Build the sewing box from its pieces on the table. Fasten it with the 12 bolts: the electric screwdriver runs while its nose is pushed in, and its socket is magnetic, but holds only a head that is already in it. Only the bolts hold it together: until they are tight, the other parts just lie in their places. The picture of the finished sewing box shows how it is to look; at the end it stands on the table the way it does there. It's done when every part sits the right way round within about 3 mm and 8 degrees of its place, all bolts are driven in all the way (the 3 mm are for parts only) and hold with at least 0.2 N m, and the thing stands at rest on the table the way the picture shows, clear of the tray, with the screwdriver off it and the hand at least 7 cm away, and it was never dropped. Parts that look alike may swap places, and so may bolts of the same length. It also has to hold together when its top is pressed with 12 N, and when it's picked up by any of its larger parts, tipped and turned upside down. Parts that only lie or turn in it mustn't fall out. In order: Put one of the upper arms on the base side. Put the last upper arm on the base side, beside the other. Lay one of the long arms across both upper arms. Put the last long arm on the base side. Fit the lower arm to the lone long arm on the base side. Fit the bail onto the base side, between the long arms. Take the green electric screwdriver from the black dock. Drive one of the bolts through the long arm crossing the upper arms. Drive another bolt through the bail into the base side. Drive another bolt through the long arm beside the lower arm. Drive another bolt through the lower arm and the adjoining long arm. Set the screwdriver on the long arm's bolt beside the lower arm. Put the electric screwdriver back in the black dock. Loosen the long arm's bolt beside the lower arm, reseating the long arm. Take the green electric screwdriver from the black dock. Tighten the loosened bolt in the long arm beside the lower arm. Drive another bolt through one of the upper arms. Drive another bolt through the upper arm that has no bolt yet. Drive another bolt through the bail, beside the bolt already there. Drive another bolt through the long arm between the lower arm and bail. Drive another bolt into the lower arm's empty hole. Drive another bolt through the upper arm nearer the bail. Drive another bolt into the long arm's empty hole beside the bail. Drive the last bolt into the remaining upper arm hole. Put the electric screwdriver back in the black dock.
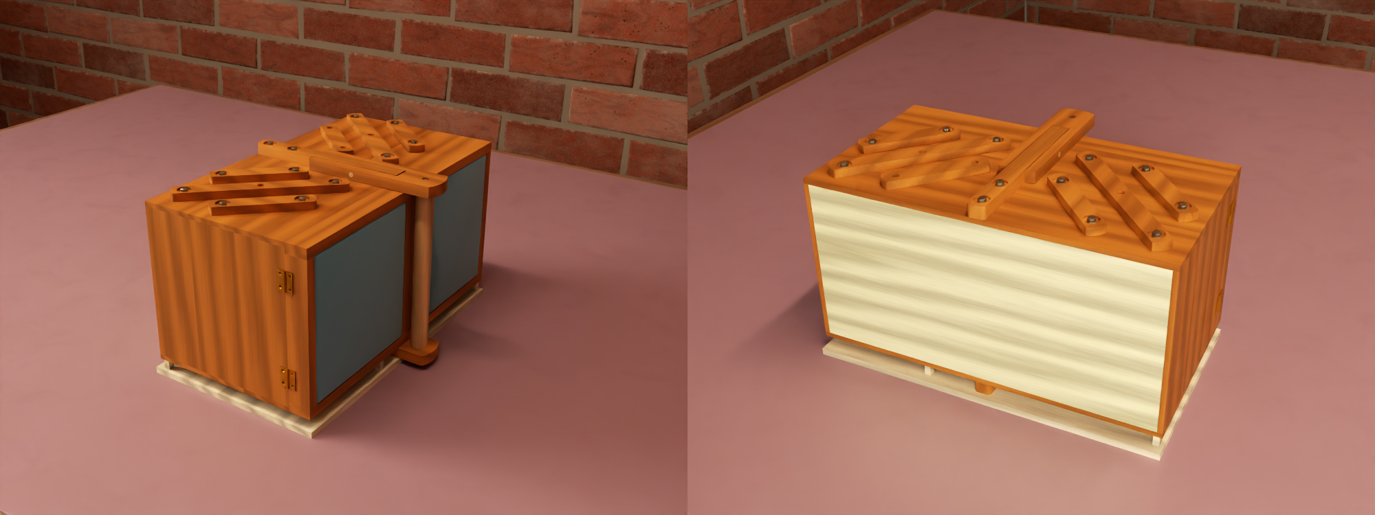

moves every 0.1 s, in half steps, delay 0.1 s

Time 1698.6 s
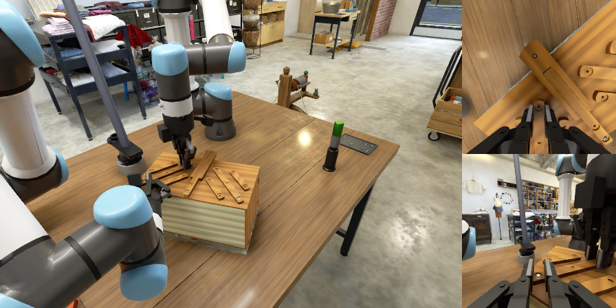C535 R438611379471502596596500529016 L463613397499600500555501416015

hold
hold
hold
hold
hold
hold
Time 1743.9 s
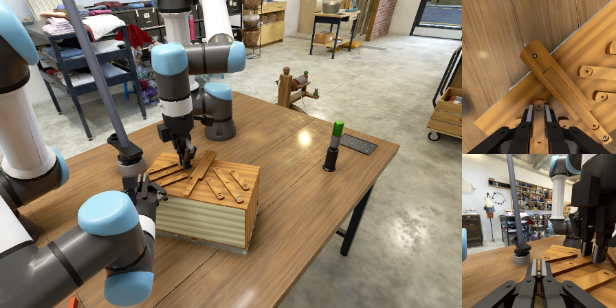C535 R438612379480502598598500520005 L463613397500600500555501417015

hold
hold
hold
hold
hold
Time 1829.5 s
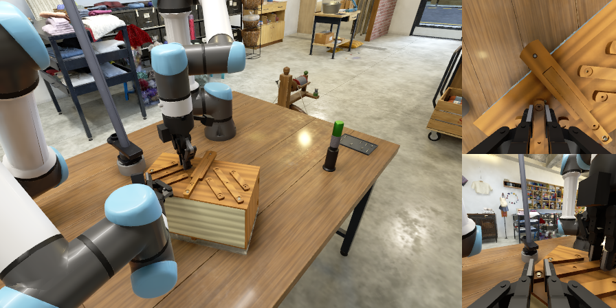C535 R438612379466503594594499534014 L463613397500600500555500417015

hold
hold
hold
hold
hold
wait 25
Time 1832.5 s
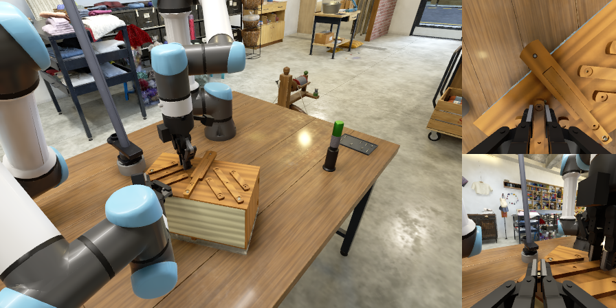C535 R438612379466502594594500534005 L463613397500600500555500417015

hold
hold
hold
hold
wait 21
R500504500500496500500
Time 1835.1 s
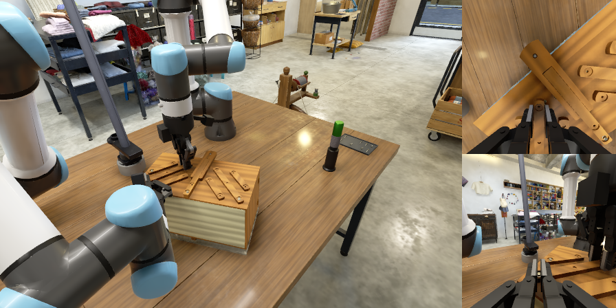C535 R438612379466502594594499534005 L463613397500600500555500417015

R500506500500490500500
R501506501500488500500
R501506501500488500500
R501506501500490500500
hold
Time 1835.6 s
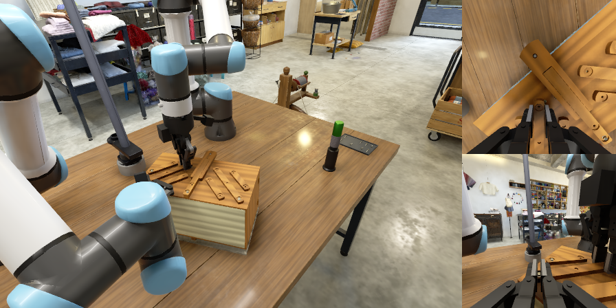C535 R438612379459503591591500541004 L463613397500600500555500417015

hold
hold
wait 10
R500504500500502500500
R501504499500504500514
R501502499500502500508
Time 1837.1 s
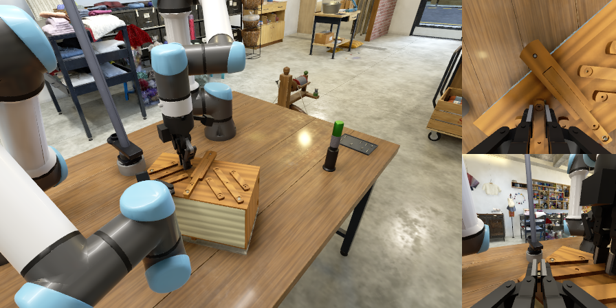C535 R438612379458503591591499542005 L463613397500600500555500417015

hold
R500502500501500501500
hold
hold
hold
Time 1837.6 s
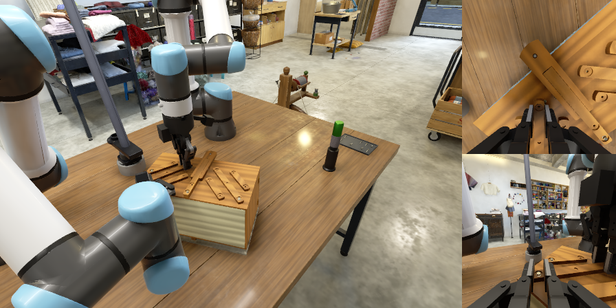C535 R439612379459503591591499541014 L463613397500600500555500417015

hold
hold
R500500500500506500500
R500500500500516500500
R497498500501524501500
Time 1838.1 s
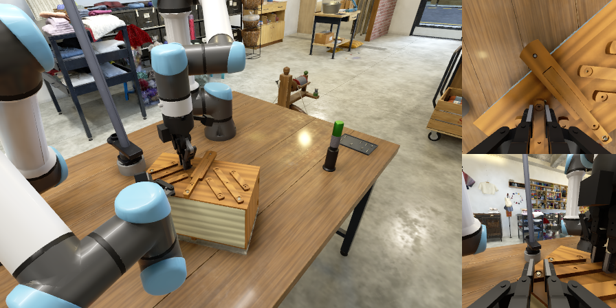C535 R439612379462503593593499538014 L463613397500600500555500417015

R499498499500530500500
R499498499500534500500
R497498500500534500500
R497500500499534501500
R500500500499534501500
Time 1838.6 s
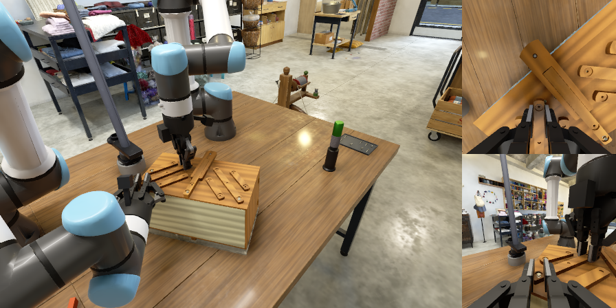C535 R438611379491502600600499509014 L463613397500600500555500417015

R499500501499534499500
R496498501499534499500
R497500500500534500500
R500500500500534500500
R500500500499534501500
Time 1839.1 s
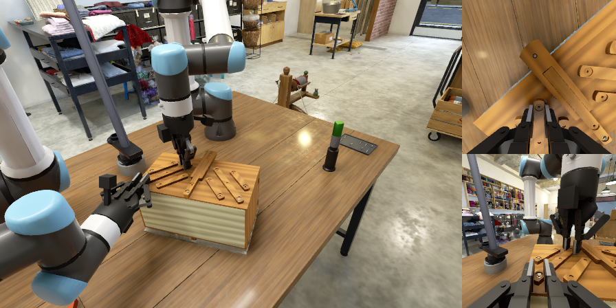C535 R438611379526502596596499474014 L463613397500600500555500417015

R500498500499534501500
R499500501500534500500
R499500501500532500500
R499500501499528501500
R499500501497520500500
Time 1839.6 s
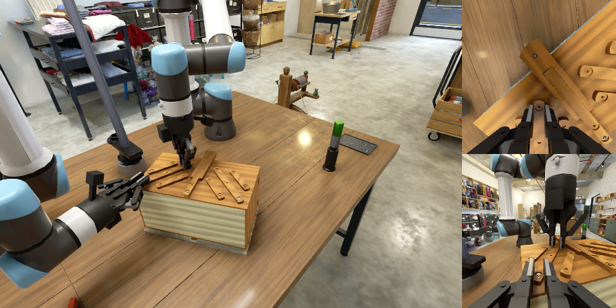C535 R437611379552502585585500448014 L463613397500600500555500417015

R499502501499512499500
R500502500500504500500
hold
hold
hold
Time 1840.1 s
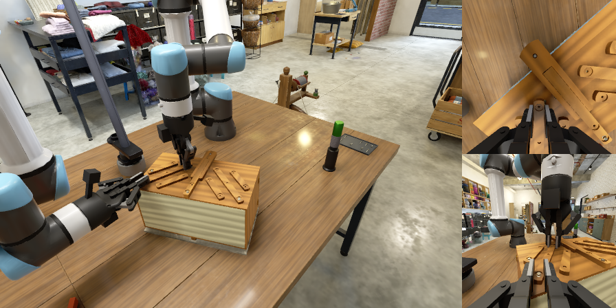C535 R437612379558502581581499442014 L463613397500600500555500417015

R500500500500500500486
hold
hold
hold
hold
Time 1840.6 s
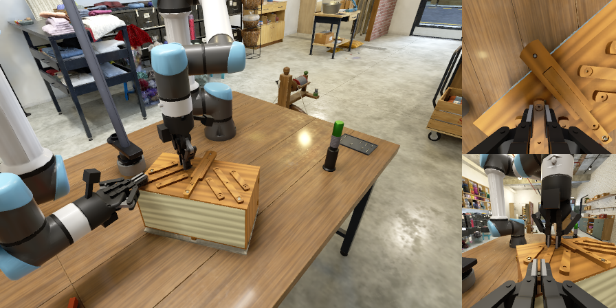C535 R437612379558502581581499442005 L463613397500600500555500417015

hold
hold
hold
hold
hold
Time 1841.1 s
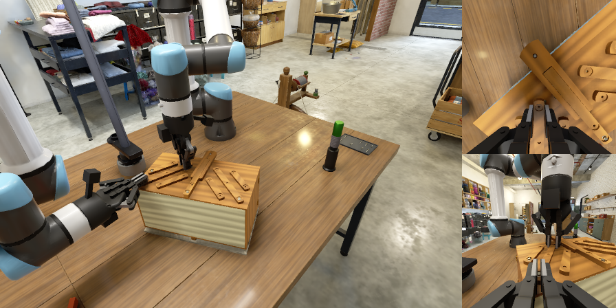C535 R437612379558502581581499442005 L463613397500600500555500417015

hold
hold
hold
hold
hold
hold
